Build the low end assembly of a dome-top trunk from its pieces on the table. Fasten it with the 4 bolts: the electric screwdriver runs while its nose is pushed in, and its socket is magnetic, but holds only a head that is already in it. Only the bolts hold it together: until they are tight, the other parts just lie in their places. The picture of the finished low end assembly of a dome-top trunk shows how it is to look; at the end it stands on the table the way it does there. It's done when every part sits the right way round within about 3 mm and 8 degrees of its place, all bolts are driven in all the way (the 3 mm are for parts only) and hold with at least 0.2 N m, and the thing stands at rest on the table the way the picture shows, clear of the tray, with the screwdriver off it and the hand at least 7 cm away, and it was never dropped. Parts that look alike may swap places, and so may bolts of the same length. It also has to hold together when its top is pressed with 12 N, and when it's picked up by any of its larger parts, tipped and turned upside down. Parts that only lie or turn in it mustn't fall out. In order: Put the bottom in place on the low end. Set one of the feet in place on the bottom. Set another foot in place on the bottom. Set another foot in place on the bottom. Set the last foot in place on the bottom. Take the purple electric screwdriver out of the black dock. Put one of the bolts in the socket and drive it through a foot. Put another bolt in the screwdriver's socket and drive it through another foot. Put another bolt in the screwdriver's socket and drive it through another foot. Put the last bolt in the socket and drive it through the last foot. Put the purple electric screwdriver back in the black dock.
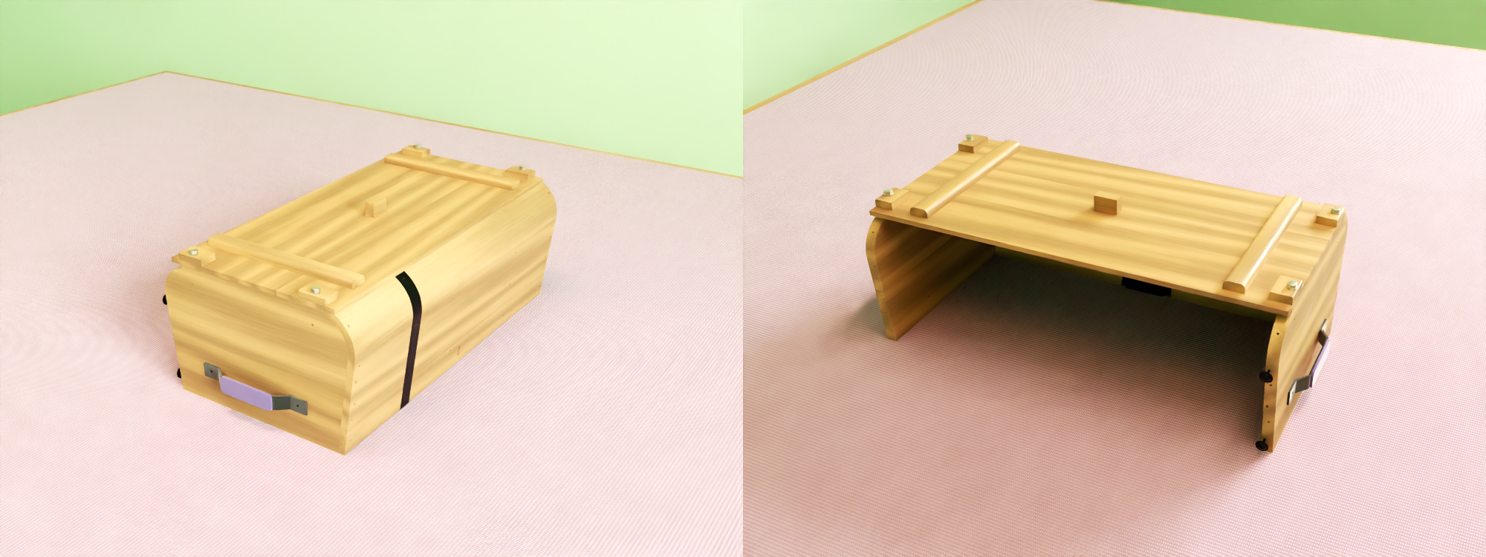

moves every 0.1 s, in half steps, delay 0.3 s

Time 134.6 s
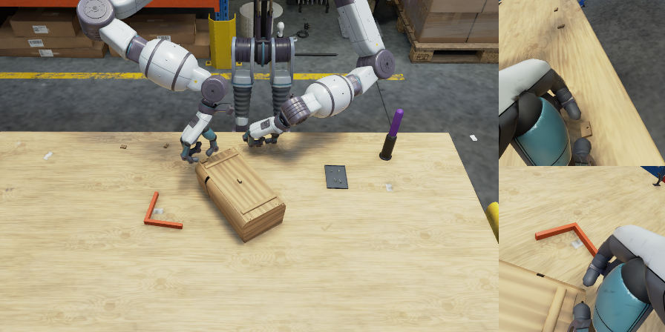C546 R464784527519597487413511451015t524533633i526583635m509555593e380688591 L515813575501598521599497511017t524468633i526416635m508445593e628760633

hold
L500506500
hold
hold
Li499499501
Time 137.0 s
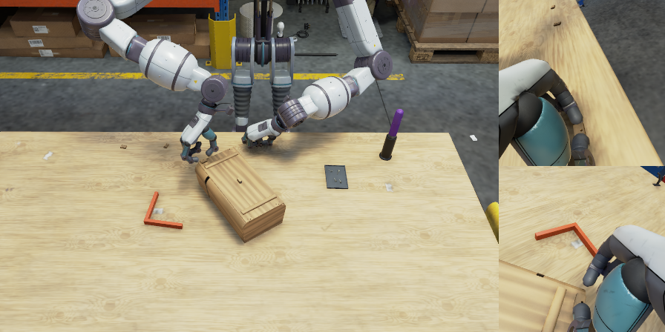C546 R464784527519597487413511451015t524533633i526583635m509555593e380688591 L513817576501598521599497511006t524462633i527425635m508446584e627761634

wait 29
Li501504499
hold
hold
hold
hold
hold
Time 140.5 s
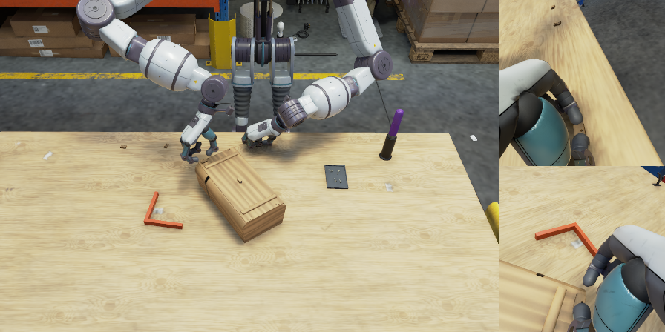C546 R464784527519597487413511451015t524533633i526583635m509555593e380688591 L513817576501598521599497511007t524462633i527425635m508445581e627761634

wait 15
Lt501497499
R500498500502498500500t500502500i500497500e498490498 L500498500
R500492500506494500500t500501500i500499500 L500488500
R500484498510490500500t500503499i500497499m500500496 L500476500
R500480496518484500500t500503499 L500468500500496500500t500497499
R500476494522480500500m500500496 L496458498500492500500
R498474496526476499500t500502500i500498500m500500496 L490444490500486500500
R492476500526472497500m500500496 L484428478502480500500
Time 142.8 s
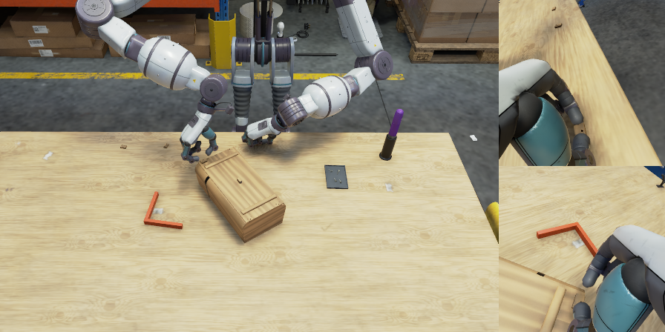C546 R464782527520598493416514447012t524535633i526581634m509555590e379685591 L513813576501598521599497511006t525462633i527425635m508445581e628760634

R488482504526470495500t500502500m500500496e486470508 L477416466502476500500
R482490510524470494500t500499501i500502501m500500507 L471412461500474500500
R478494514522470492500t500498501m500500507 L469410459500474500500
R474498519522470492500m500500507 L465416457500474500500e461506465
R474498519522470490500 L459428445500472500500
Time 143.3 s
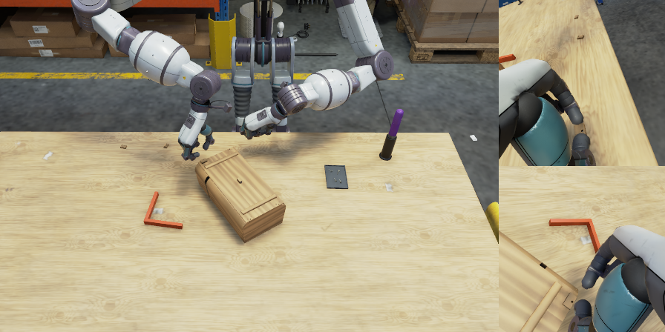C546 R463777528520596520431528434008t524538632i526578634m509555585e377678592 L509796571497598521596497527006t525462633i527425635m508445581e625760629

R476502520520470490500 L451450435500470500500
R474504519520470490500 L443468425500470500500
R474506519520470490500e488492514 L441484425500474500500
R476508518518468488500 L445498431500478500500
R476508520516468488500 L457510443498482500500
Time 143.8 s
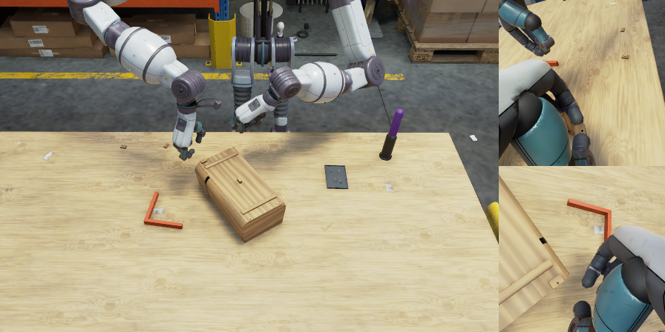C546 R456776535518588545456548424011t524536633i526581635m509555593e371676598 L497777555491598520585497553006t525462633i527425635m508445581e612761618

R476510522514468486500 L473528465498488500500
R476510522514468484500 L488536482496494500500i500503498
R474514523512468482500 L496538494
R476518522508468482500 L498528500498498500500
R476522522506468480500 L500516502
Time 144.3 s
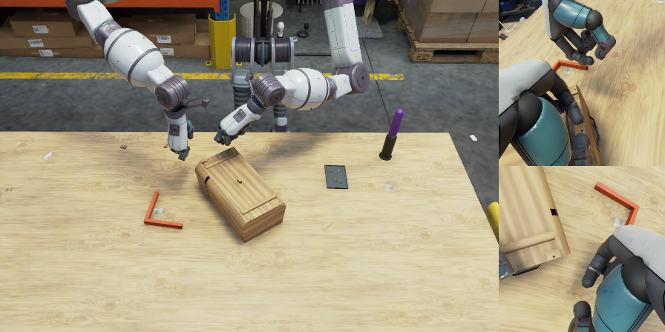C546 R450778540513579560482561423011t524536633i526581635m509555593e368676602 L487780542489597520577496563006t525462633i527425635m508445581e600762613

R476522524506470480500e488506520
R476522522504470478500 L500502500
R476520524502468478500
R475524527500468478500
R474524525498470480500
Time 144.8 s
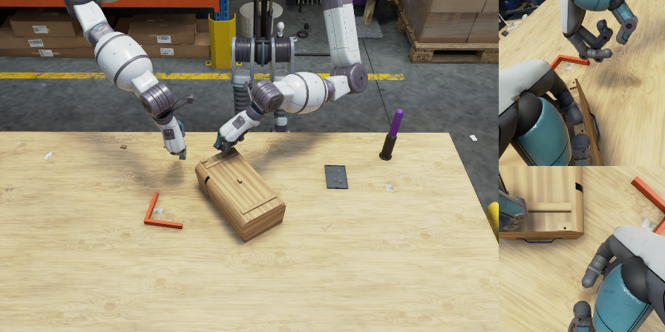C546 R443783547507573568518566427011t524536633i526581635m509555593e365678607 L487784542488598518577497564007t525462633i527425635m508445581e600763615

R474524525496470478500
R473524527494470478500
R473524531492470478500
R475524531492470478500
R475524529490472478500
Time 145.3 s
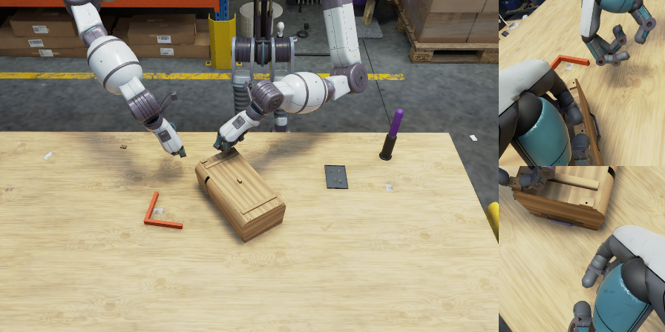C546 R437789553502574568547559435011t524536633i526581635m509555593e362682615 L487785542488598518577497564007t525462633i527425635m508445581e600763615

R473526531486472480500
R473524531482474482500
R473522533480476482500e481496540
R473520533476476482500
R473520531474478485500
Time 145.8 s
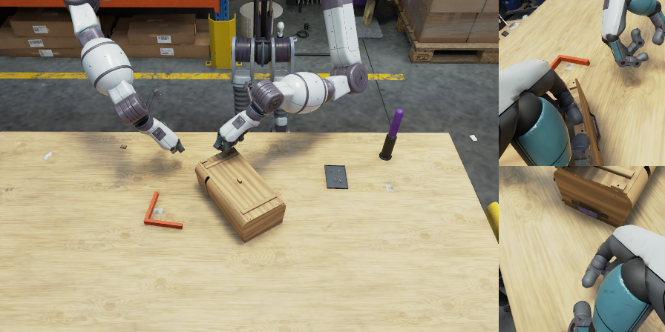C546 R430795560498581559573541445011t524536633i526581635m509555593e358684624 L487785542488598518577497564007t525462633i527425635m508445581e600763615

R473520531470482487500
R473522531470484487500
R473522533470486487500
R477524526472488489500
R482530520480490492500
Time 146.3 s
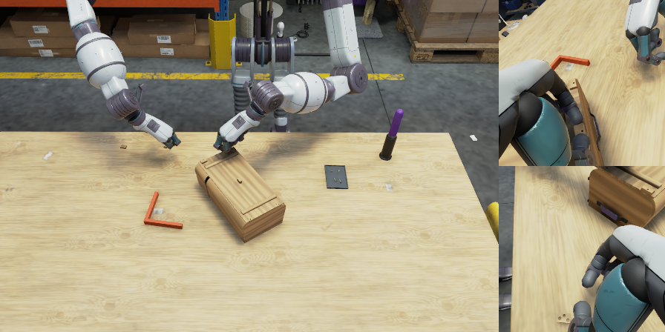C546 R422802568501593536588516455011t524536633i526581635m509555593e352682637 L487785542488598518577497564007t525462633i527425635m508445581e600763615

R492536512488494494500 Lt499497499
R496536504494498496500
R500530498
hold
R502504500
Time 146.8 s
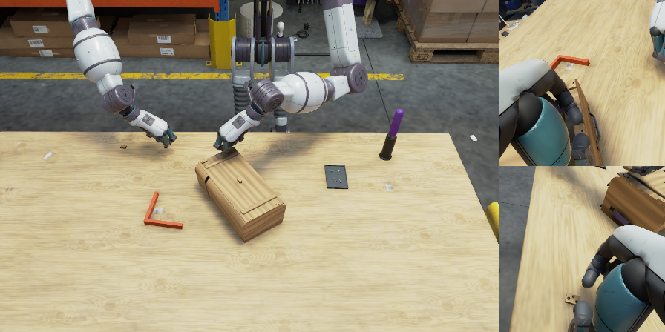C546 R419810572506598520592503460011t524536633i526581635m509555593e351683643 L487785542488598518577497564007t524462633i527425635m508445581e600763615

hold
hold
hold
hold
hold
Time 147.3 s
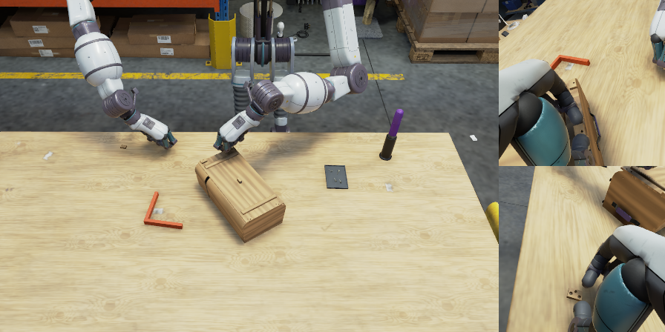C546 R419812572506598520592503460011t524536633i526581635m509555593e351685642 L487784542488598518577497564007t524462633i527425635m508445581e600763615

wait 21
Lt500496498
hold
hold
hold
hold
hold
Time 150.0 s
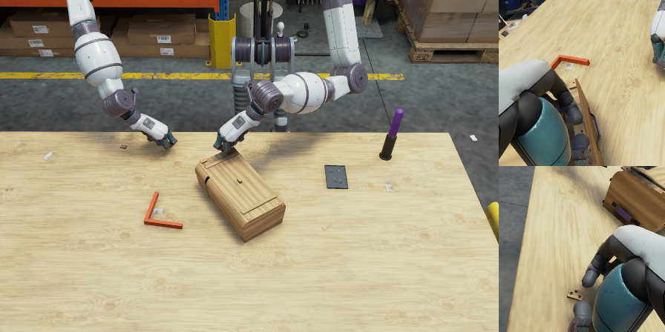C546 R419812572506598520592503460011t524536633i526581635m509555593e351685642 L487785542488598518577497564006t524462633i527425635m508445581e600763615

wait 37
Lt501497499
hold
Li500503499
hold
hold
Lt500496499
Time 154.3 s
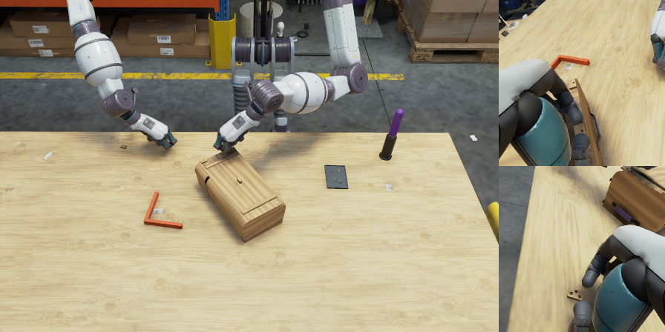C546 R419812572506598520592503460011t524536633i526581635m509555593e351685642 L487785542488598518577497564006t525462633i527425635m508445581e600763615

Li501504499
hold
hold
Li500503498
hold
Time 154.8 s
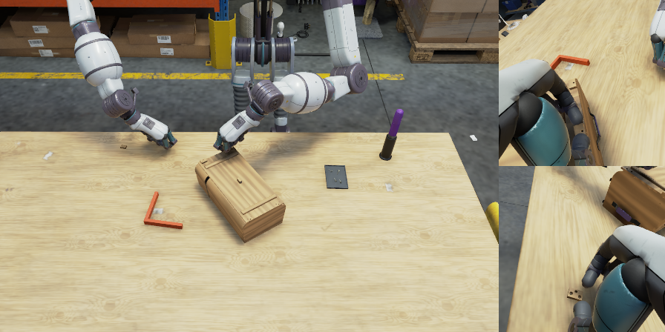C546 R419812572506598520592503460011t524536633i526581635m509555593e351685642 L487785542488598518577497564006t524462634i527426636m508445581e600763615

Li500503499m500500501
Lm500500502
hold
hold
hold
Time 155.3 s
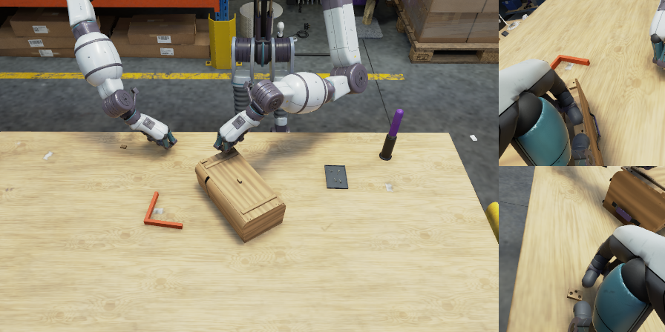C546 R419812572506598520592503460011t524536633i526581635m509555593e351685642 L487785542488598518577497564006t524461634i526425636m508445582e600763615

Lt500498499m500500501
Li501502499
Lm500501502
Li500502499m500501502
Lm500500502
Lm500500502
hold
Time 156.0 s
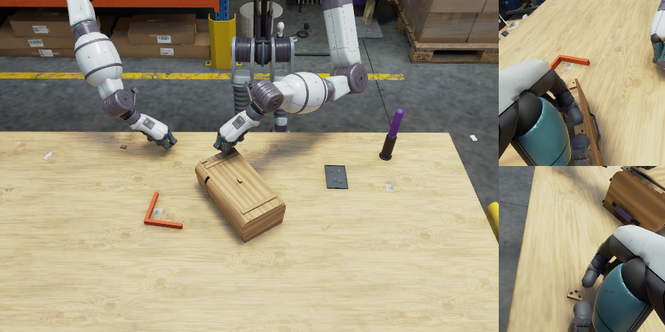C546 R419812572506598520592503460011t524536633i526581635m509555593e351685642 L487785542488598518577497564006t524462634i527425636m508446584e600763615

hold
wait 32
L500502500502502500500
L500506498506504500500
L500510496508504498500
L502514496508504498500
